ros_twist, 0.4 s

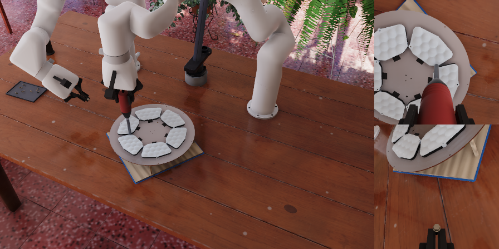R 415 -281 113, -23 73 -64, 85 -16 -50, 2. L 472 -39 248, -1 0 -100, 25 -97 0, 36. Camera 1195 552 1015, -64 -32 -70, -44 90 0

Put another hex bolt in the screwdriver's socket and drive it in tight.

right_twist: {linear: {x: 0.021, y: 0.190, z: 0.014}, angular: {x: 0.59, y: -0.88, z: 0.65}}
right_gripper: {position: 0.000}
left_twist: {linear: {x: 0.001, y: 0.000, z: 0.006}, angular: {x: 0.00, y: 0.00, z: 0.00}}
left_gripper: {position: 0.000}
